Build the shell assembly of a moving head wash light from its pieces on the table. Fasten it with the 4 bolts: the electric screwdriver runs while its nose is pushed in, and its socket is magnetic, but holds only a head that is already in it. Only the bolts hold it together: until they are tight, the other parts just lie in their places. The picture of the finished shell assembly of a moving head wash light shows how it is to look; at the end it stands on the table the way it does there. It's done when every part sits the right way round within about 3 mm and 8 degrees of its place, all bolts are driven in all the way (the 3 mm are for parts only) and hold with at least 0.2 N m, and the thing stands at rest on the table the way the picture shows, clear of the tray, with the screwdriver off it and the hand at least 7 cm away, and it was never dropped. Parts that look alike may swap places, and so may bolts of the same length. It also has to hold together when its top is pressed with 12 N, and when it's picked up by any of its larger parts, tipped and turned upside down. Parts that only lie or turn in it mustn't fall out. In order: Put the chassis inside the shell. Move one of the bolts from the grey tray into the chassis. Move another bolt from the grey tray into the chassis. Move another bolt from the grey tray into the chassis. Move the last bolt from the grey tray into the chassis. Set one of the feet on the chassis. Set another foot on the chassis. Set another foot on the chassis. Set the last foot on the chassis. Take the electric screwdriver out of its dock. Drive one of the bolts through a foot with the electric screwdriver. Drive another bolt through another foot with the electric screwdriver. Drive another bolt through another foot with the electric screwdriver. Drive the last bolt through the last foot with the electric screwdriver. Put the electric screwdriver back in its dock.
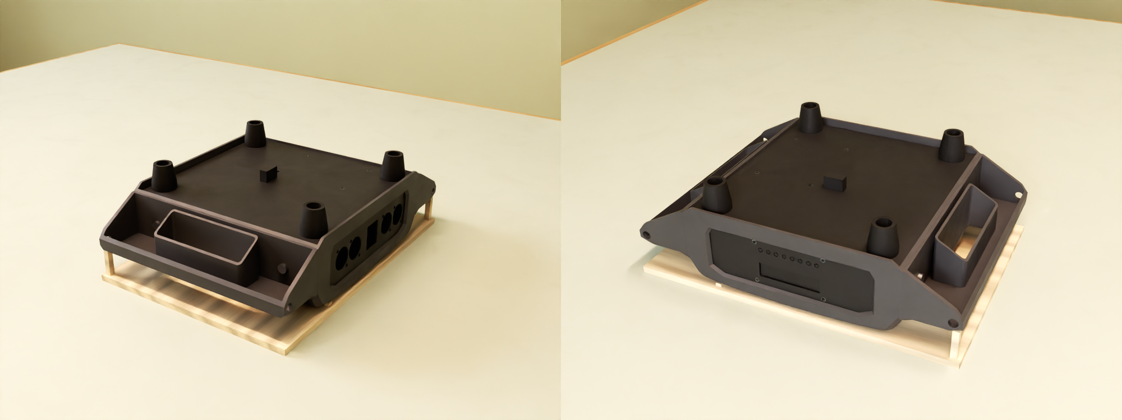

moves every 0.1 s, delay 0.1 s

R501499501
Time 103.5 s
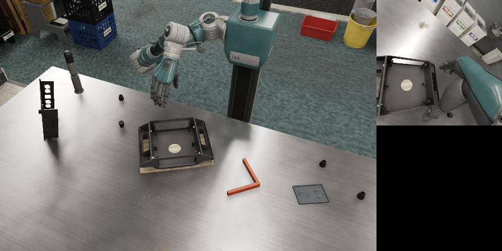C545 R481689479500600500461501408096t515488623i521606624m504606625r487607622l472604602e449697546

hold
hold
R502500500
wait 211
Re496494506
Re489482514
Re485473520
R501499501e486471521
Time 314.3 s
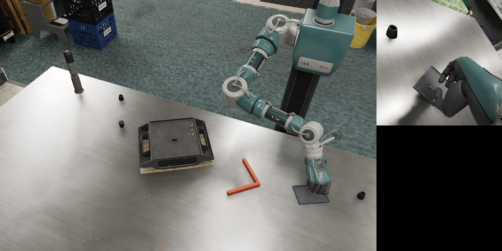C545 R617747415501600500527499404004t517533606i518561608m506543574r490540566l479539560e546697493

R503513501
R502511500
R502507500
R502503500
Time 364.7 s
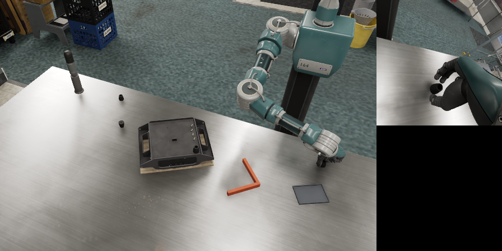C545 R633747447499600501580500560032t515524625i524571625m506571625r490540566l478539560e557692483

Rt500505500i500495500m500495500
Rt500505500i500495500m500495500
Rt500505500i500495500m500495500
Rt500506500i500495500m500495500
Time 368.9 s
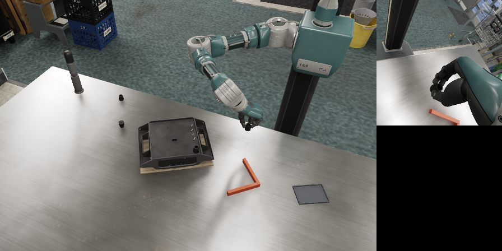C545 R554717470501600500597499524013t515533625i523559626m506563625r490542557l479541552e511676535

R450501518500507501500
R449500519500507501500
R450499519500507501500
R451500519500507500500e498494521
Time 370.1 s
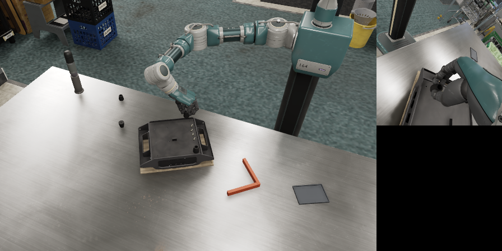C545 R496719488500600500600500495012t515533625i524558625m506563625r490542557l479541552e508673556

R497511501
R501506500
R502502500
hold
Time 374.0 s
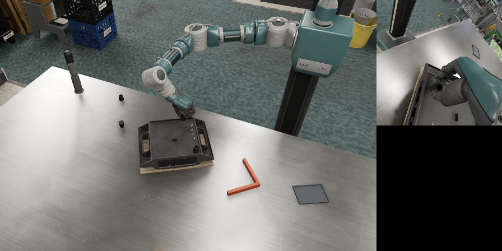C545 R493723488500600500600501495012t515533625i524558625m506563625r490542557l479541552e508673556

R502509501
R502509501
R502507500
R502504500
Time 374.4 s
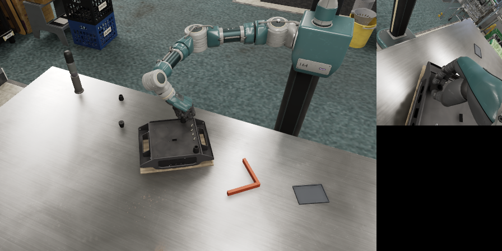C545 R493727489500600500600501495012t515533625i524558625m506563625r490542557l479541552e508674556

hold
hold
hold
hold
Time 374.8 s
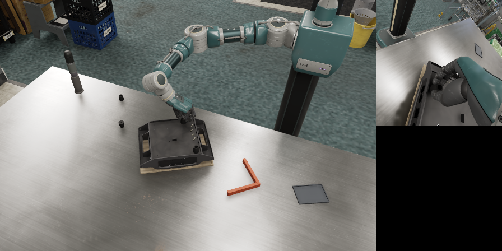C545 R494728488499600500600501495012t515533625i524558625m506563625r490542557l479541552e508674555

hold
Rt500505499i500498499m500497499
Rt500501500i500499500m500499500
Rt500499500i500501500m500501500
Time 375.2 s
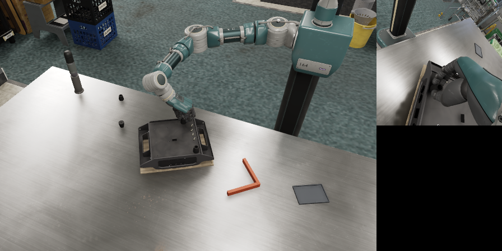C545 R494728488499600500600501495012t515533625i524558625m506563625r490542557l479541552e508674555

Rt500499500i500502500m500502500
Rt500498500i500503500m500502500
Rt500497500i500503500m500503500
Rt500492499i500509500m500508500r500500502l500500502
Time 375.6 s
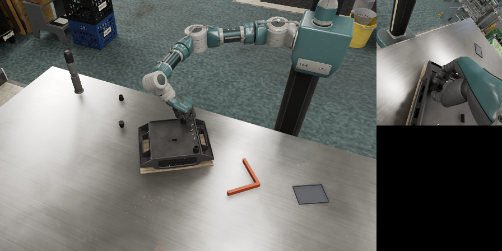C545 R494728489499600500600501495017t515531625i524561625m506565625r490542557l479541552e508674555

Rt500491499i500511500m500509500l500500503
Rm500505500r500498506l500499503
Rm501500500
Rr500500503l500500502
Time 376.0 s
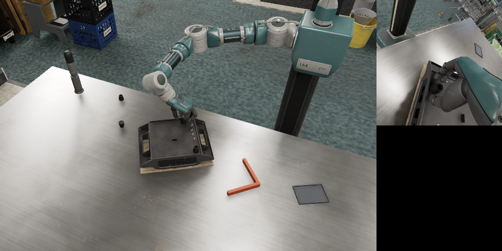C545 R494728489499600500600501495036t515522624i524572625m506574625r490541562l478540555e508674555

Rr500500502l500500502
Rr500500502
Rr500500502l501499503
hold
Rr500500501
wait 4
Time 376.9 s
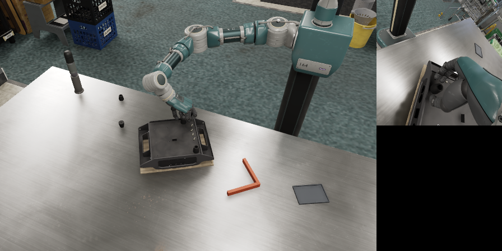C545 R494728488499600500600501495036t515521624i524572625m507572625r490540566l479539560e508674555

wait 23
R501497501
R502494501
R501487501
R501481501
R500477500
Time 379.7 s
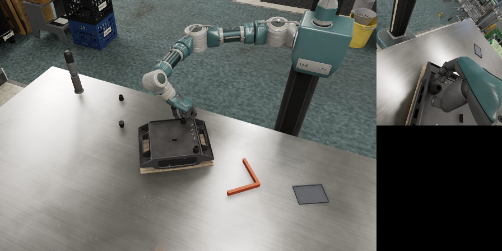C545 R494726489500600500600501495036t515521624i524572625m507572625r490540566l479539560e508674556

R501477500
R502481500
R502487500
R502493500
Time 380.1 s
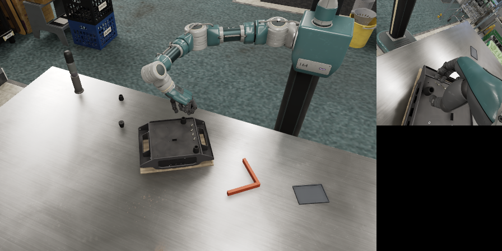C545 R493717489499600500600501495036t515521624i524572625m507572625r490540566l479539560e508672556

hold
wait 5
R502499500
R503499499 B500499499
R505499497 B500498498
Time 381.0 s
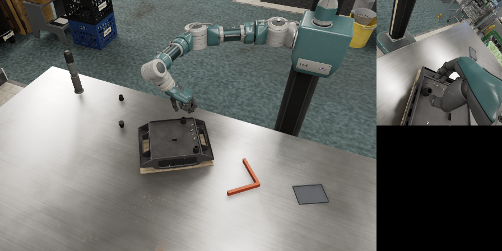C545 R494715488500600500600500495036t515521624i524572625m507572625r490540566l479539560e508671555

R507499496 B501496496
R509499495500499500500 B501494495
R510499493 B501493494
R512500492500499500500 B501492493
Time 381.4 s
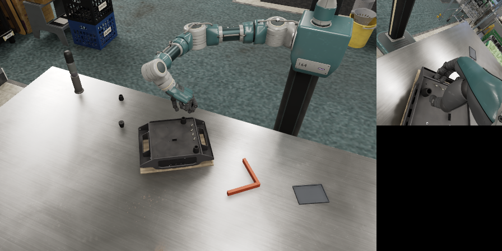C545 R494715488499600500600501494036t515521624i524572625m507572625r490540566l479539560e506672556

R514499490500498500500 B502491492
R516499489 B502490491
R517500487500498500500e500498492 B502489490
R518500487500498500500 B502488488
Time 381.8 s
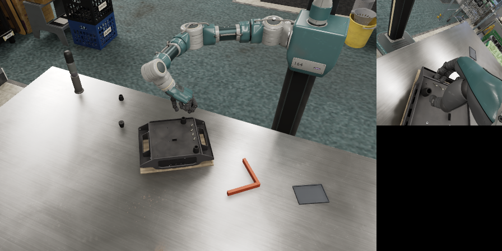C545 R494715488500600501600500494036t515521624i524572625m507572625r490540566l479539560e503672558

R519499486500497500500 B502486488
R521499485500497500500 B502485487
R522499484499497500500 B502485487
R523499483499497500500 B503485486
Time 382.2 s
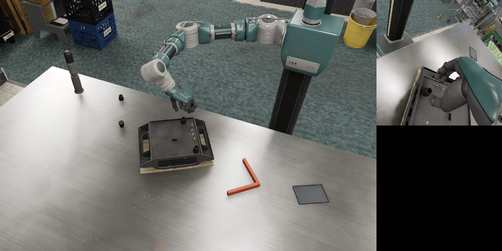C545 R494715488500600501600500495036t515521624i524572625m507572625r490540566l479539560e498672560

R524499482500497500500 B503484485
R524500481500497500500 B503483485
R524500481500497500500 B502483485
R525499482500497500500 B502483485
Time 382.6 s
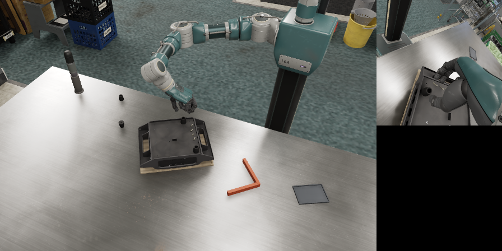C545 R493715488500600501600500495036t515521624i524572625m507572625r490540566l479539560e492673562

R525499481500497500500e501499484 B503483484
R525499481500497500500 B503483484
R525499481500497500500 B503483484
R525499482499497500500 B502483485
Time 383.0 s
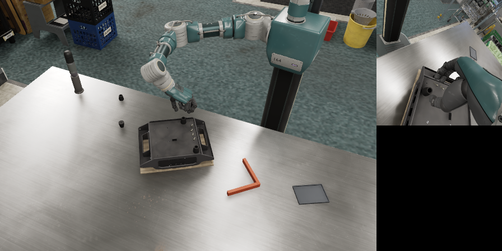C545 R493715488500600501600501495036t515521624i524572625m507572625r490540566l479539560e485673563

R525499482499497500500 B503483485
R524499482500497500500 B503483485
R523499482500497500500 B503484485
R521500483500497500500 B502485486
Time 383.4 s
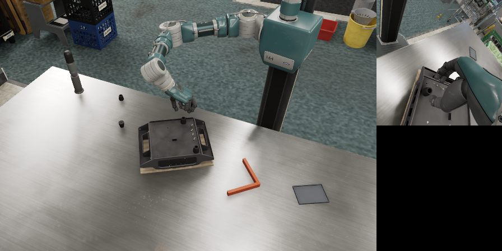C545 R493715488500600501600500495036t515521624i524572625m507572625r490540566l479539560e480675564

R521499485e502499485 B502486487
R520499486500498500500 B502486488
R519499486499498500500 B502487489
R517501487500498500500 B502488490
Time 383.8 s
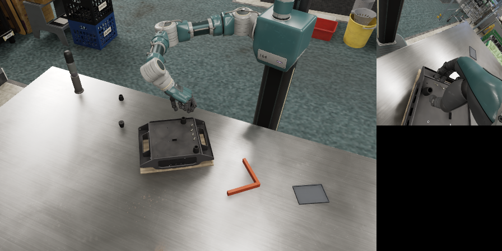C545 R493715489500600501600500494036t515521624i524572625m507572625r490540566l479539560e475674565

R516500489500498500500 B502490491
R514499490500498500500 B501491491
R512499491 B501492492
R511499493500499500500 B501493494
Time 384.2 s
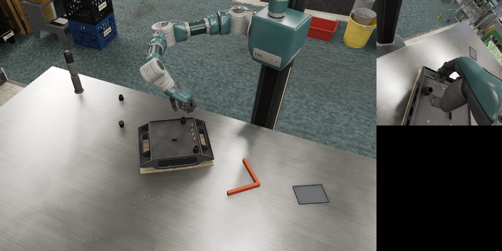C545 R493715489500600501600500494036t515521624i524572625m507572625r490540566l479539560e472675566

R509500494 B501494495
R507500495500499500500 B501496496
R505499497 B501497497
hold
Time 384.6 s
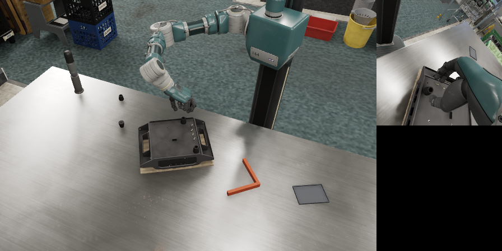C545 R492715489500600501600500494036t515521624i524572625m507572625r490540566l479539560e470676566

hold
hold
R502500500
hold
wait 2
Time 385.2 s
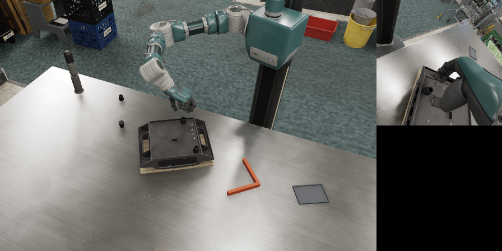C545 R493715489500600501600500494036t515521624i524572625m507572625r490540566l479539560e470676566

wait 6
B503494494
B508483482
B514470468
B518460457
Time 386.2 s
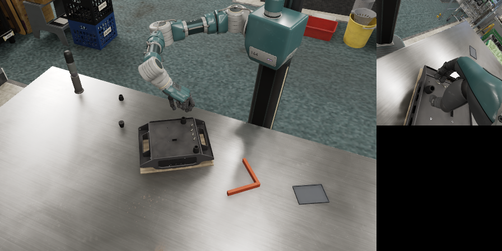C545 R489715491499600501600501493036t515521624i524572625m507572625r490540566l479539560e467676569

B520455451
B521454450
B519457454
B516464462
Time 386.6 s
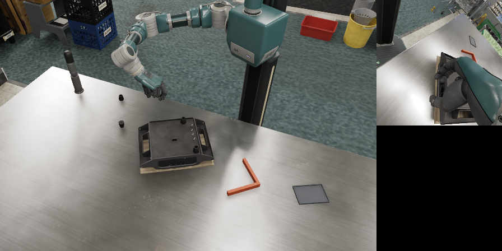C545 R459716512500600501598500479036t515521624i524572625m507572625r490540566l479539560e450676591

B511475473
B505489487
hold
hold
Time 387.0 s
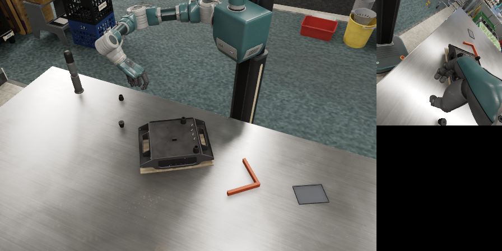C545 R443715527500600501596500471036t515521624i524572625m507572625r490540566l479539560e440676607

hold
hold
hold
hold
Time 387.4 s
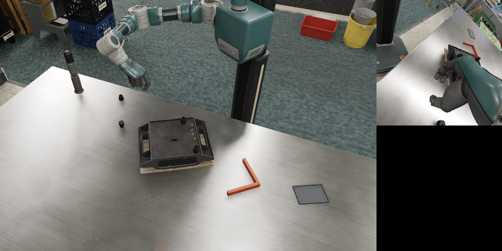C545 R444715526500600501596500471036t515521624i524572625m507572625r490540566l479539560e440676606

hold
hold
hold
hold
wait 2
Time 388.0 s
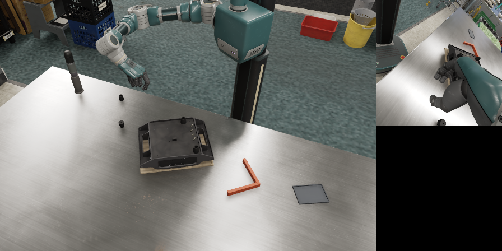C545 R444715526500600501596500471036t515521624i524572625m507572625r490540566l479539560e440676606

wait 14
R501498499500501500500
R500497498500503500500
R498497496499507501500
R495499493499512502500
R494500490499516503500
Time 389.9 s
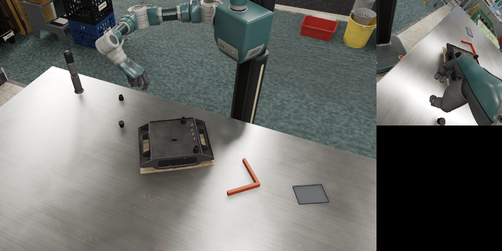C545 R443715525500600500594500466036t515521624i524572625m507572625r490540566l479539560e440676607

R493500489499518503500
R493499490499518503500
R493499490499518502500
R493499489498519503500
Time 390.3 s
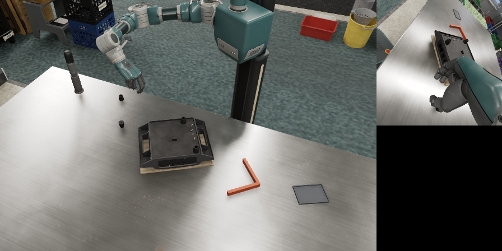C545 R440715521496600500583503445036t515521624i524572625m507572625r490540566l479539560e440676609

R494500488498519503500e500496506
R494499488499518503500
R494499488499518503500
R493499489498519503500
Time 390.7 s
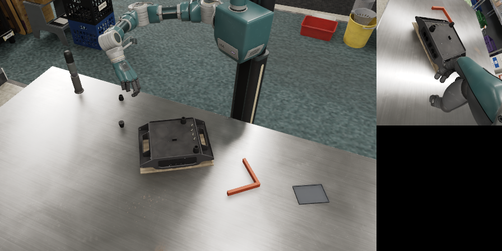C545 R437715516493600500565505424036t515521624i524572625m507572625r490540566l479539560e440674611

R492499489498519503500
R492499489499518503500
R493499489499518502500
R493499489499518503500
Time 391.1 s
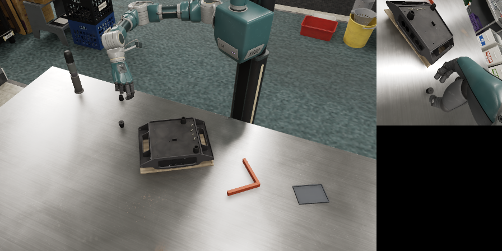C545 R433715512489599501542505410036t515521624i524572625m507572625r490540566l479539560e440673611

R493499490498518503500
R493499489498519503500e499493497
R494500489499519503500
R494501489499518503500
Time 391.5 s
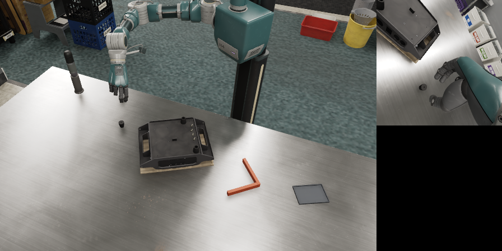C545 R429715507486599502517504401036t515521624i524572625m507572625r490540566l479539560e440671610

R494503489499518503500
R493506489499519503500
R492508488499519503500
R492513489499518503500
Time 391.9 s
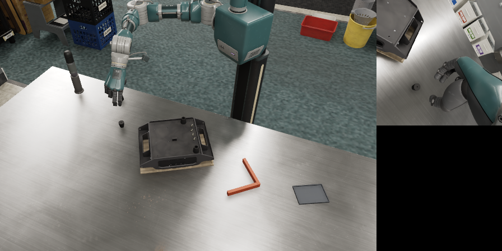C545 R425716502483598505486503401036t515521624i524572625m507572625r490540566l479539560e440670605

R493520490499517503500
R495525492499514502500
R498527494499510502500
R500524497499506501500
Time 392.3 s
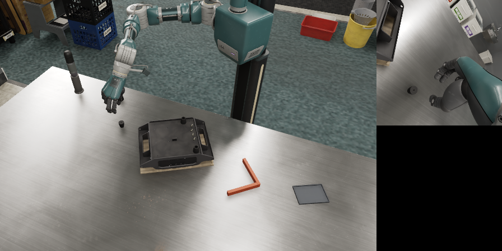C545 R422724498482598508466501406036t515521624i524572625m507572625r490540566l479539560e440673601

R501518499
R500510500
hold
hold
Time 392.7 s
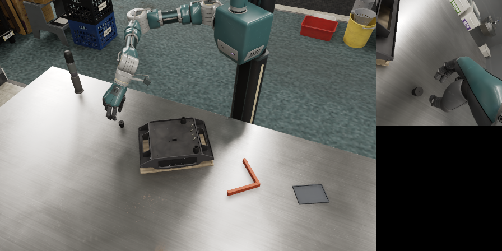C545 R422732498482598508461500408036t515521624i524572625m507572625r490540566l479539560e441677599

R502499499
hold
hold
Ri500501500
